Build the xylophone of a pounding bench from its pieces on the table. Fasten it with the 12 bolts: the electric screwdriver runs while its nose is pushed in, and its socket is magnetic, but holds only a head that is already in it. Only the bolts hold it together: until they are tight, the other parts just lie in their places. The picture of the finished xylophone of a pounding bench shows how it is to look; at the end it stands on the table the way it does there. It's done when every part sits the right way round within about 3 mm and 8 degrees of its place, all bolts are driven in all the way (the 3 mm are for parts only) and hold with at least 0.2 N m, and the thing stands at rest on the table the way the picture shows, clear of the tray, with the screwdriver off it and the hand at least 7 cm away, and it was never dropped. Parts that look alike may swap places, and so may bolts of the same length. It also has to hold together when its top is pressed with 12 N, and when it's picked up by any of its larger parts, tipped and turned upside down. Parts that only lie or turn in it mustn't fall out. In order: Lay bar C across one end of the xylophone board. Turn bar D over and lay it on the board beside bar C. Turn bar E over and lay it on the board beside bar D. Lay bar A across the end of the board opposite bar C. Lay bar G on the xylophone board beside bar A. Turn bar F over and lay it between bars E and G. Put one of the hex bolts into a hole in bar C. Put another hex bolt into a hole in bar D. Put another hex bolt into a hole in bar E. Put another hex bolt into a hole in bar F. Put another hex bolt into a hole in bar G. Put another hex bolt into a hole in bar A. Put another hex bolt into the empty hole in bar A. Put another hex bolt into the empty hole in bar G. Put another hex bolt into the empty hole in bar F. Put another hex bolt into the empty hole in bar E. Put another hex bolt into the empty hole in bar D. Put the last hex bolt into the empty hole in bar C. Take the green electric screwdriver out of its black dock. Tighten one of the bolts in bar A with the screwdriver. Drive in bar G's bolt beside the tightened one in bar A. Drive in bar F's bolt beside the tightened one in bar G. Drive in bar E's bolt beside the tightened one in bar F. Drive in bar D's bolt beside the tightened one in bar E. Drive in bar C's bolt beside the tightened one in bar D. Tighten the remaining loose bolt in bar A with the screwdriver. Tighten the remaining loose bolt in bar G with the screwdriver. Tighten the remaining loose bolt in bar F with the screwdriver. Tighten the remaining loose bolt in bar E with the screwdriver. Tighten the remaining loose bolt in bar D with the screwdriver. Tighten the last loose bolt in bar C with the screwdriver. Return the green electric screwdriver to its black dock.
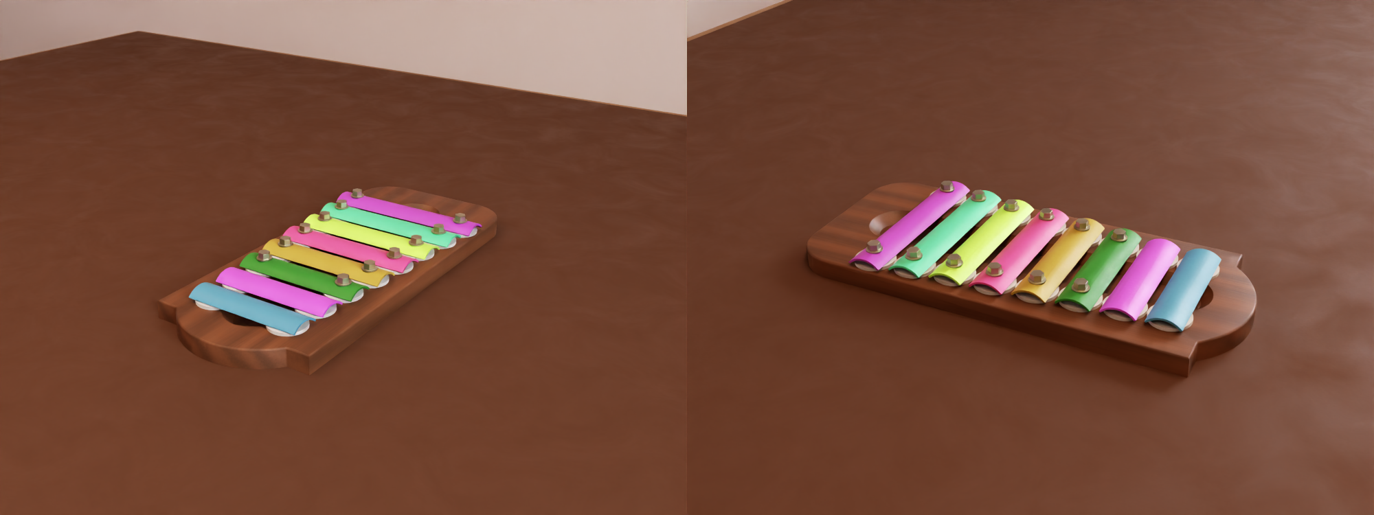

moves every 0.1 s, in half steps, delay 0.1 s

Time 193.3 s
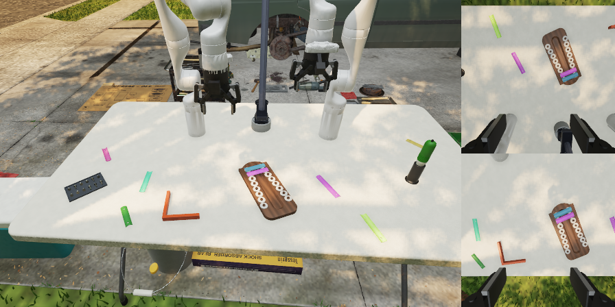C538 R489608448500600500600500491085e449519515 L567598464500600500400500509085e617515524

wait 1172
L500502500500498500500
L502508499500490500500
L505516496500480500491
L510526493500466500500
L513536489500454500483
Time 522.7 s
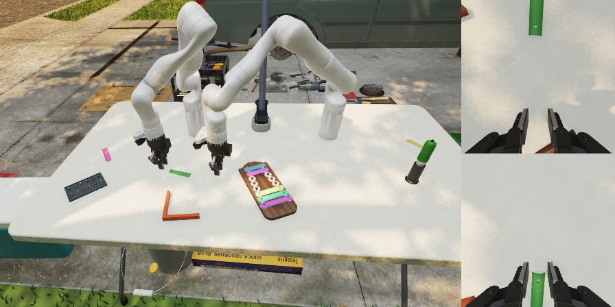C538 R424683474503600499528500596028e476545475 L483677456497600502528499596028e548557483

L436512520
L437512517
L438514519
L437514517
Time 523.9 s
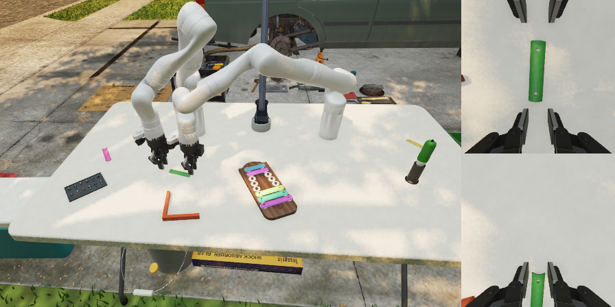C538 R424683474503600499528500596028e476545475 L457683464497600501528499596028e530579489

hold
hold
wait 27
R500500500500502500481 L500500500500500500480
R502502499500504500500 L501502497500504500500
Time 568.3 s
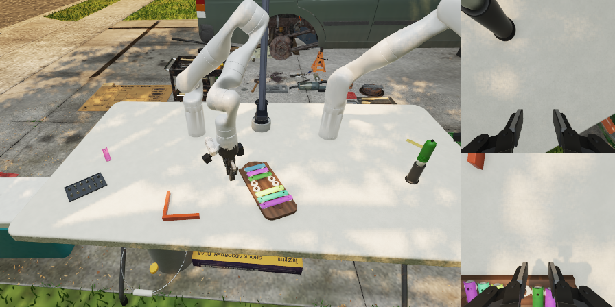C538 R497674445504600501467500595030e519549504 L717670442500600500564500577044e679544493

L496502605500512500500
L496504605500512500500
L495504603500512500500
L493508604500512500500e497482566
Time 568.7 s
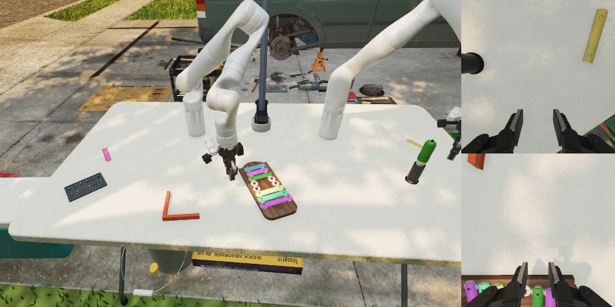C538 R497674445504600501467500595030e519549504 L717670461500600500570500571044e677537506

L494510601500512500500
L494516601500512500500
L495520598500512500500
L495524594500512500500
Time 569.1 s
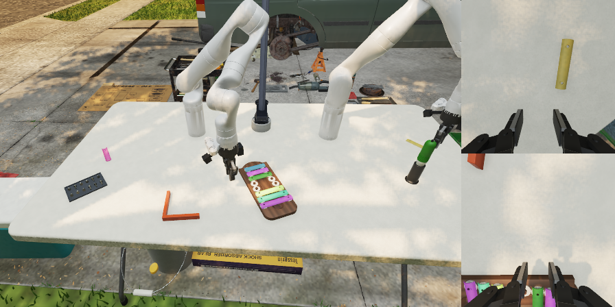C538 R497674445504600501467500595030e519549504 L715672485501600500577500564044e676533520

L497522584500510500500
L497518566500508500500
L498512546
L498506523
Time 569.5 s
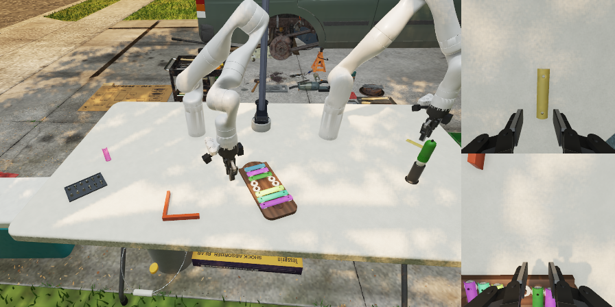C538 R497674445504600501467500595030e519549504 L714677503500600499582500558044e677533530

L500502509502502499500
hold
L500500500
hold
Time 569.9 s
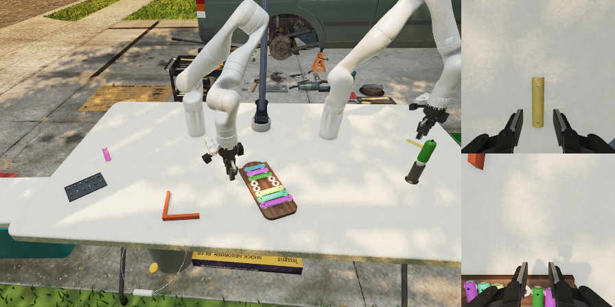C538 R497674445504600501467500595030e519549504 L714678506501600500582499557044e677533531

hold
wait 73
L500502500500500500480
L503512496
L505526491
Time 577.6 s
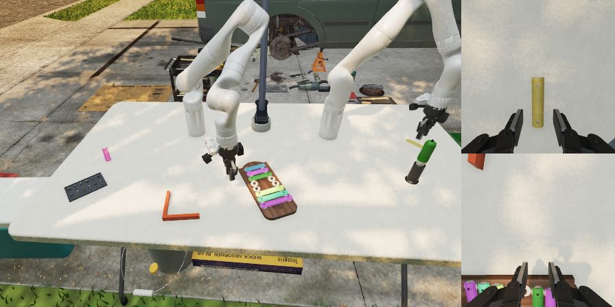C538 R497674445504600501467500595030e519549504 L714678506501600500582499557044e677533531

L506540486
L507546488
L505540493
L504526498500500500500
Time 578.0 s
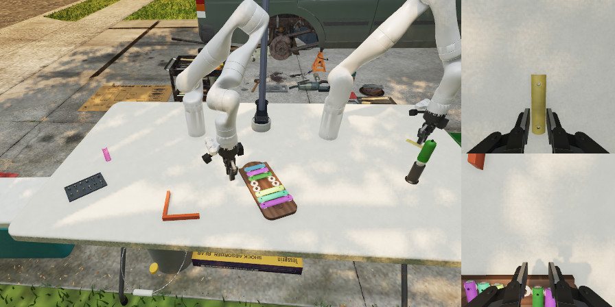C538 R497674445504600501467500595030e519549504 L715684504500600500582500557024e683538528

L502512499
hold
hold
hold
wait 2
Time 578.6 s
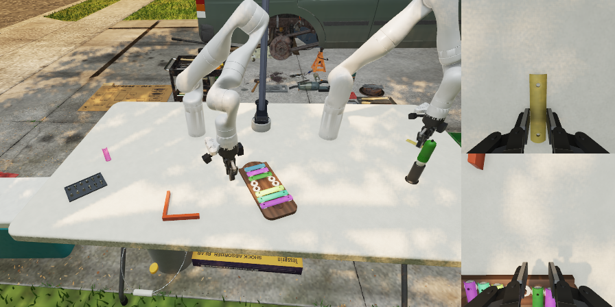C538 R497674445504600501467500595030e519549504 L716688503500600500582500557024e685540527

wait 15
R504498498500504500503 L495502498
R513496498500512500503 L487502495
R525492497500522500503e528518515 L481500494
R541492493500536500497e554542525 L485500496
R551494491500546500500e574564528
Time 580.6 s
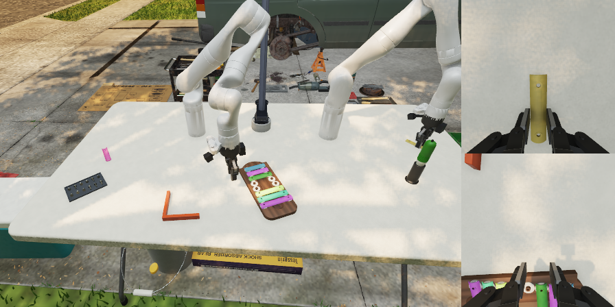C538 R499673445504600501473500596034e521551506 L715688503501600500582500557024e684539526

R556502491500550500500e578580526
R551508491500546500500
R539512494500534500500
R522508496500520500500
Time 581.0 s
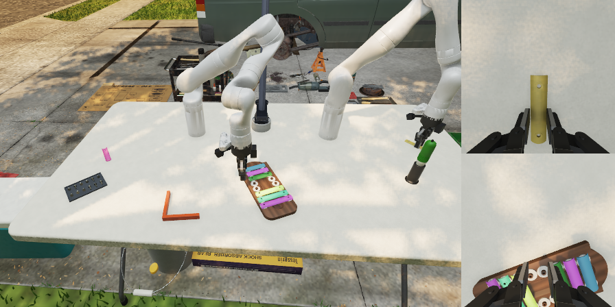C538 R510673443504600499509500600028e535564511 L713688502501600500582499557024e684539525

hold
hold
hold
R500500500 L488500495
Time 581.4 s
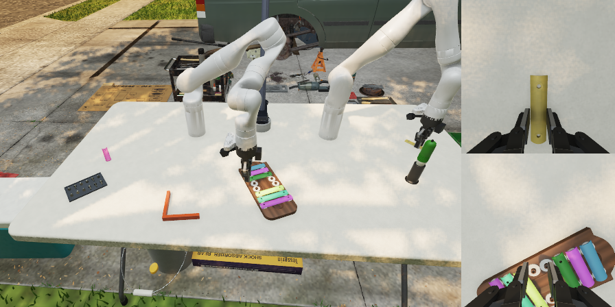C538 R513674442503600499518500598028e537566512 L713688503500600500582500557024e684539525

L466502485
L442502477
L428502475
L420502473
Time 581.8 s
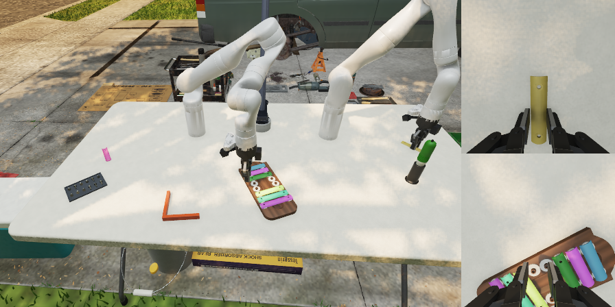C538 R513674442503600499518500598028e537566512 L706688499501600500582500557023e682537522

L419500471
L419500471
L421500470
L422500469
